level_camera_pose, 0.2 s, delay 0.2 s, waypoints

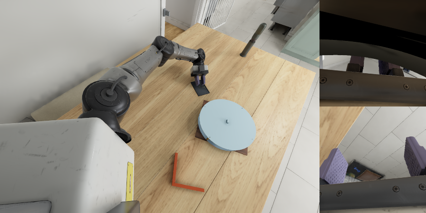R 238 460 -341, 0 100 0, 99 0 15, 94. L 252 585 503, 8 40 -91, 100 1 9, 24. Base. Camera 621, 0 87 50, 100 0 0
R560615165500600500599500515094 L563646376508540409600501509024 B500500500

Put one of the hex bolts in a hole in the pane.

R560615165500600501599500514094 L563647375508540409600501509010 B500500499
